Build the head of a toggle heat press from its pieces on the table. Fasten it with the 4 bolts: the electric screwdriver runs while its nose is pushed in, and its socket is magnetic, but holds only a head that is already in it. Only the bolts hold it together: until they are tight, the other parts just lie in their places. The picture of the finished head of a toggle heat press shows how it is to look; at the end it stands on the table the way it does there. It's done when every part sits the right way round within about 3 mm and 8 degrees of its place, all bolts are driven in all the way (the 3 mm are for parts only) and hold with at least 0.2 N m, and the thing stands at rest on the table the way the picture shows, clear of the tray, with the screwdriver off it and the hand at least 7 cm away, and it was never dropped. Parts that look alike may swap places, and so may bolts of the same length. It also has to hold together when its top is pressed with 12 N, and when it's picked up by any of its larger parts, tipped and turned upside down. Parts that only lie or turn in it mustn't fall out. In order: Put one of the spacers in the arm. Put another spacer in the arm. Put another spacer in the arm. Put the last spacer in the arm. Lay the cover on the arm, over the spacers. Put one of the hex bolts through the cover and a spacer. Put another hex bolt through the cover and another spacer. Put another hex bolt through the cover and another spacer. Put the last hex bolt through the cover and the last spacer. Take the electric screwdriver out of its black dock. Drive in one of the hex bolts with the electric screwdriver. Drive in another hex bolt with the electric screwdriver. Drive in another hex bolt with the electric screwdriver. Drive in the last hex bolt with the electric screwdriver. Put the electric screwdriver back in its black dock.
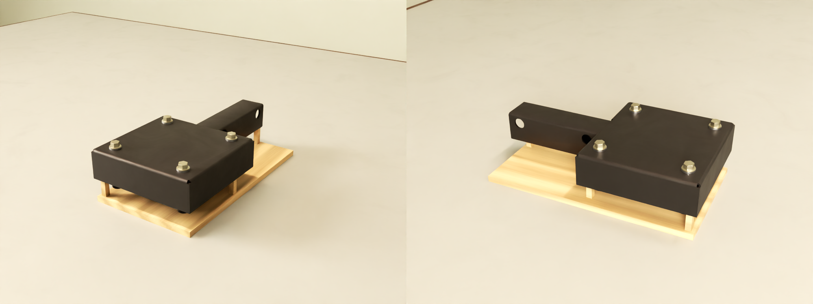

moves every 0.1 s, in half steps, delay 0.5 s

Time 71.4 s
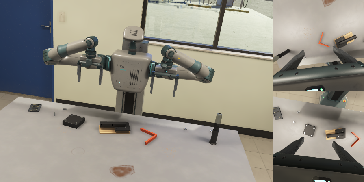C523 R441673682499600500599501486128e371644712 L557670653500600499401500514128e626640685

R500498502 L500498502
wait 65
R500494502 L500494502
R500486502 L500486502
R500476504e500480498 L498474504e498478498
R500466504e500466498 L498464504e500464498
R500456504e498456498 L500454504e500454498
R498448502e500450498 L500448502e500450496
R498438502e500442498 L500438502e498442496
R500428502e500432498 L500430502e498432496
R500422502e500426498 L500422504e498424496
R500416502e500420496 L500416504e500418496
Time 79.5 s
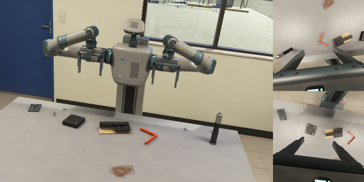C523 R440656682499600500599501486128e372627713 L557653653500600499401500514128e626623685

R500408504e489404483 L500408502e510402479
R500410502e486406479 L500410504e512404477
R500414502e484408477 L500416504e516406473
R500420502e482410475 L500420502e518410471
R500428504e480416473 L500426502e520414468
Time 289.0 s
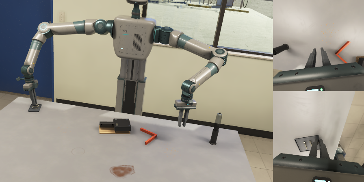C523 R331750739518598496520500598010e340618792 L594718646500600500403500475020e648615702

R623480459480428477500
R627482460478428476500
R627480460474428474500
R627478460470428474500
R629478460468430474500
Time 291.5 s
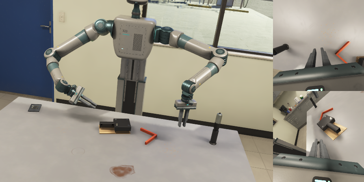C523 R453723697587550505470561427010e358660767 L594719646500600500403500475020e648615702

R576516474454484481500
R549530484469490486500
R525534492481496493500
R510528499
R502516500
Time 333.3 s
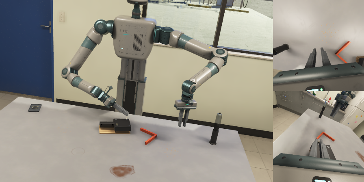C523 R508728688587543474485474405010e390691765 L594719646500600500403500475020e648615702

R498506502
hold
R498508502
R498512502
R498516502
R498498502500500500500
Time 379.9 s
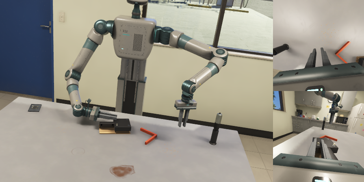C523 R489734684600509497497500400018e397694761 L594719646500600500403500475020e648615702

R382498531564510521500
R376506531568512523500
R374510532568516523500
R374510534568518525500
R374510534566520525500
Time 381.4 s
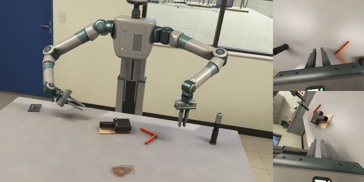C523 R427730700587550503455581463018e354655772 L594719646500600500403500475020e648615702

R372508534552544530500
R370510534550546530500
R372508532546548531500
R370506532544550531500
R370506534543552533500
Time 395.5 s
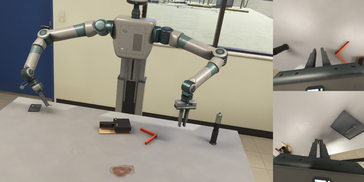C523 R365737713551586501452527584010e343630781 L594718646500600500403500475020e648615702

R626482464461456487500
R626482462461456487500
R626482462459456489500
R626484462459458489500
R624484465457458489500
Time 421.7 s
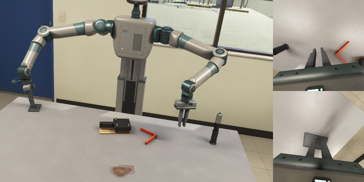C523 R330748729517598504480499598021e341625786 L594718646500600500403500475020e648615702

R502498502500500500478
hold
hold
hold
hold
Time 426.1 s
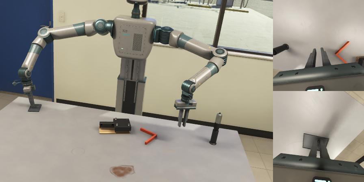C523 R331751729518598503481500598010e342627786 L594718646500600500403500475020e648615702

R604464476485460481500
R622474473478452478500
R630482472476448478500
R634484472472448478500
R634484472470450478500
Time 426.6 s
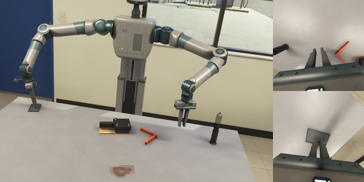C523 R336743728520598502474504596010e341621788 L594718646500600500403500475020e648615702

R634482472468450478500
R634482472468450478500e503520488
R634482472466452480500
R636482470464454481500
R636480470463454483500
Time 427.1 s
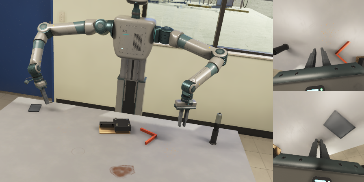C523 R363738721535594496443525578010e340619790 L594718646500600500403500475020e648615702

R636480472461454483500
R632480472459456485500
R632480474457458485500
R632480472455460485500
R632480472455460485500
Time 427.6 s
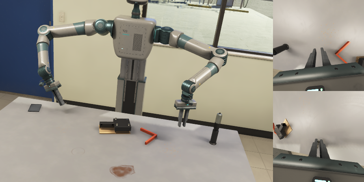C523 R392734715551585489426551544010e341623788 L594718646500600500403500475020e648615702

R634480472453462486500
R634480470451462488500
R632482470449466488500
R632480472449466490500
R632480472449468490500e542578467
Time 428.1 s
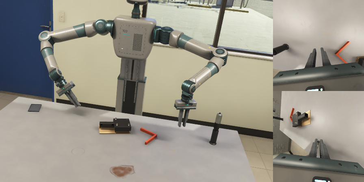C523 R421730708565574483425566499010e344633784 L594718646500600500403500475020e648615702

R632480472447470490500
R632480472445472490500
R630480472445474492500
R628478472443476492500
R628478472443478492500
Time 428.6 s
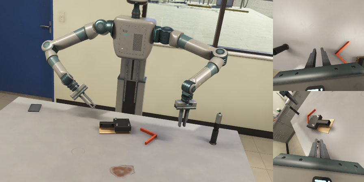C523 R450727701577560478437563455010e350649779 L594718646500600500403500475020e648615702

R628478472443480492500
R626480470441482494500
R614490473448484496500
R597506477454488496500
R569522485466492497500
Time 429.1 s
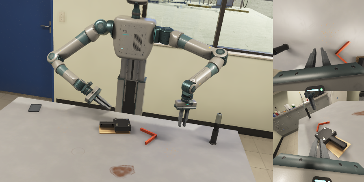C523 R479722695585544473454540421010e362667772 L594719646500600500403500475020e648615702

R542534493478496498500
R520532498
R506524502
R500512500498500500500
hold
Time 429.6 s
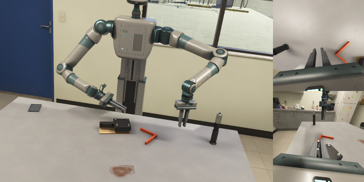C523 R505721688591529470466507406010e380684766 L594719646500600500403500475020e648615702

hold
hold
hold
hold
hold
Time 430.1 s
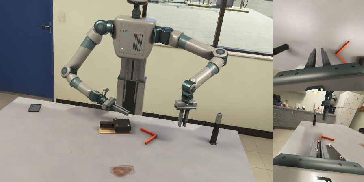C523 R509726687591526469468500405010e389691768 L594719646500600500403500475020e648615702

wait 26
R498502502
R494504502
R494506502
R494506502
hold
R498502500
R498502500
hold
R498502502
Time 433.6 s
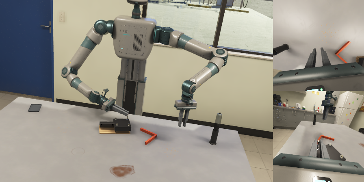C523 R508727687591526469468500405010e389691769 L594719646500600500403500475020e648615702

hold
hold
R500502502
hold
R500504502
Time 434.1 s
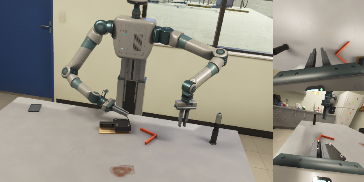C523 R508728687591526469468500405010e390691769 L594719646500600500403500475020e648615702

hold
R498506502
hold
R498508502
hold
R498512502
R498498502500500500500
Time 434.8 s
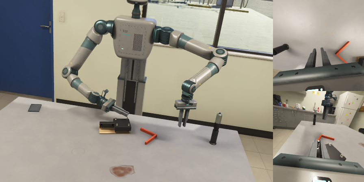C523 R508728687592525469468500405010e390692769 L594719646500600500403500475020e648615702

R498498502500500502500
hold
hold
hold
hold
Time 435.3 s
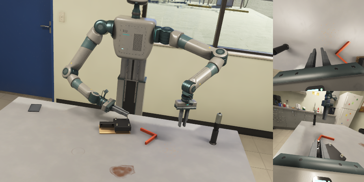C523 R508728687592524469468500405010e391692770 L594719646500600500403500475020e648615702

hold
hold
hold
hold
hold
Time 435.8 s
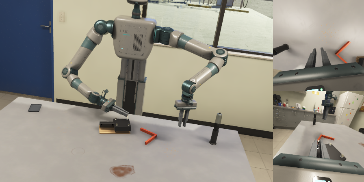C523 R508728687592525469468500405010e390692769 L594719646500600500403500475020e648615702

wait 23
R500498504
R500498504500500502500
R500500504
R498504502
R498508502
hold
R500500502
R500500502
R500502502
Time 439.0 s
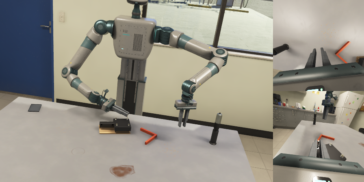C523 R508728687591526469468499405010e389691769 L594719646500600500403500475020e648615702

hold
R498500504
R498500504
R498504504
R498502502
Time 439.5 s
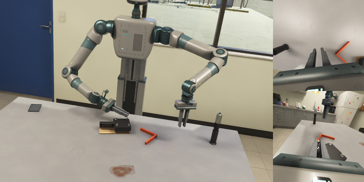C523 R508729687591526469468499405010e390692769 L594719646500600500403500475020e648615702

R496500502
R496500502
R496504502
hold
R498500500
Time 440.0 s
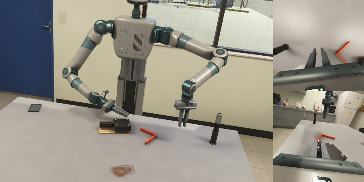C523 R508730688591526469468499405010e390692770 L594719646500600500403500475020e648615702

R498500500
R498502500
hold
R500498500
R500500500
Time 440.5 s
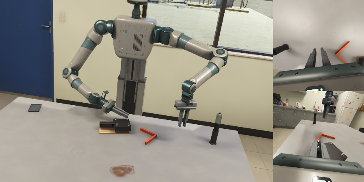C523 R508731688591526469468500405010e391692770 L594719646500600500403500475020e648615702

R500502500
R500504502
hold
R498500502
hold
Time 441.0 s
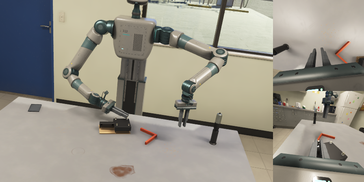C523 R508731687591526469468500405010e391693770 L594719646500600500403500475020e648615702

hold
Re515510513
hold
hold
hold
hold
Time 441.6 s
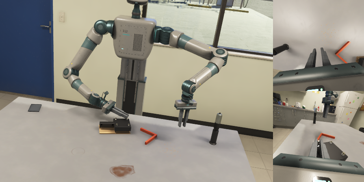C523 R508732687591526469468500405010e392693770 L594719646500600500403500475020e648615702

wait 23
R500498504
R500502504
R500506504
R500510502
R500512502
hold
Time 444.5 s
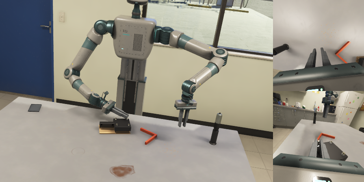C523 R508732687591526469468500405010e393694772 L594719646500600500403500475020e648615702

R498504502
hold
hold
R500498502
hold
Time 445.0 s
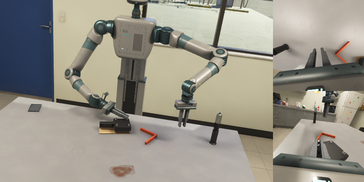C523 R508734687591526469468499405010e394695772 L594719646500600500403500475020e648615702

hold
hold
hold
hold
hold
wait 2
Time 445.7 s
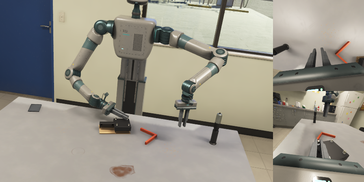C523 R509735687591526469468500405010e395695773 L594719646500600500403500475020e648615702

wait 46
R498498502500500498514 L504494504500500500540
R498498502500500498508 L512490505500500500540
R498496502 L531478510500500500540
R498492502 L553466514500500500513
R496480500500500502500 L578452518
R494466500500500504500 L596442523500498500500
R480454498499498510500 L606438524
R459452493496496520500 L608434524
R435458487492492533500 L608432524
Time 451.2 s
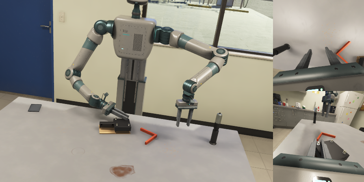C523 R508734687592526469468500405018e395695773 L596717646500600500403500475060e649614703

R410470483491490545500 L608432526500498498500
R390482478492486555500 L610432526
R378490475493484561500 L612434528
R372492474493480563500 L608440526
R370492476493478563500 L600450524500498500500
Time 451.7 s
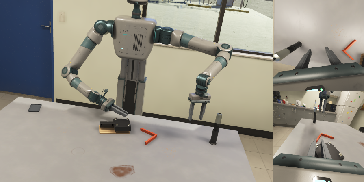C523 R506728687590531469469497405018e387690768 L617706650499600499403499474064e660609718

R368490476495476563500 L584470520
R368490478499474560500 L563492515
R366490476503470560500 L541510509
R366490478505468560500 L520518504
R366486478507468560500 L508516503
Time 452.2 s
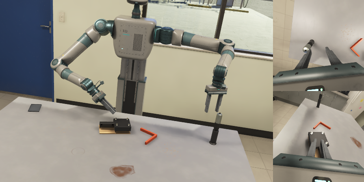C523 R483724682574562475483481403018e371673757 L641691656500600499404500474064e667604735

R366486480509466560500
R372486482510468555500
R387486485512470549500
R411488489511476539500
R437490493510482527500
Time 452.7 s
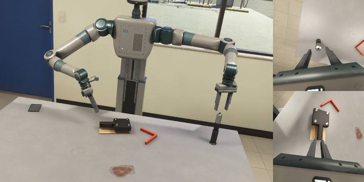C523 R454722676542589485513478403018e364657745 L655690658500600500404500473064e668604741

R462494497507490515500
hold
hold
hold
hold
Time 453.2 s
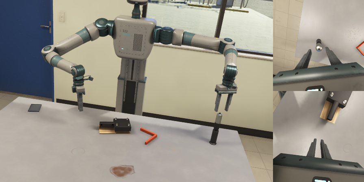C523 R427719671507600497540494408018e363647734 L655691658500600499404500473064e668604741

hold
hold
hold
hold
hold
hold
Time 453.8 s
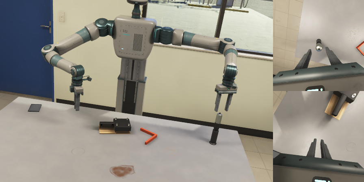C523 R423718671500600500544500410018e364645732 L655691658500600499404500473064e669604741

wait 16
L498498502
L496504502
L496514502
L494534504
L494552504
L496568502
L498576502
L498576502e490510471
L498568504
L498552504
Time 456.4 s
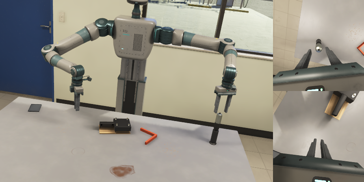C523 R423718671500600500544500410018e364645732 L655695658500600500404500473064e668604740

L498534504
L498516502
hold
hold
L498498502500500500460
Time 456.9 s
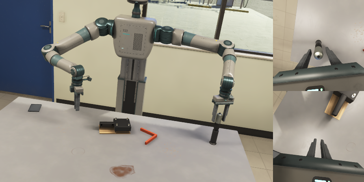C523 R423718671500600500544500410018e364644732 L655710658500600500404500473064e667607735

L498498502500500500460
L498496502500500500464
hold
hold
hold
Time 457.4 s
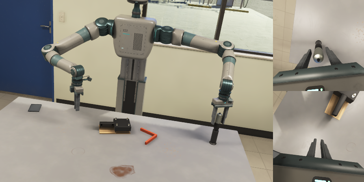C523 R423718671500600500544500410018e364644732 L655715659500600499404500473061e666608734

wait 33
L498490502
L498482502
L498464502
L498448502
L498432502
L498424502
L498420502
L498418502
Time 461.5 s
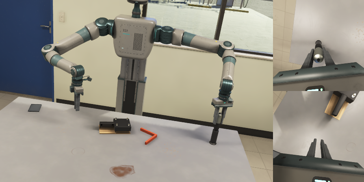C523 R423718671500600500544500410018e364644732 L655715659500600500404500473036e666608734

L496412502
L490406503
L474408504
L452420506
L424444508
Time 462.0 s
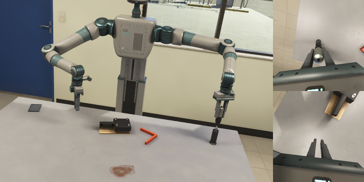C523 R423718671500600500544500410018e364644732 L655701659500600500404500473036e668605738

L398466508
L380484509
L372492510
L368494510
L369494512e479500441
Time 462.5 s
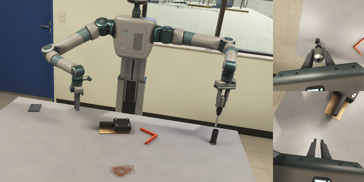C523 R423718671500600500544500410018e364644732 L651683659500600499404500473036e669602742

L367494512
L369496512
L369496512e464506421
Re500508496 L368494510
L367494512e451502409
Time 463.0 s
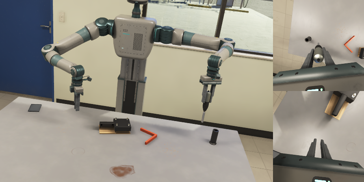C523 R423718671500600500544500410018e364644732 L626679660501600499404500473036e667603735

Re500508496 L367496512
L367494512e436498401
Re502510496 L367498512
L368494510e420500402
L368492510
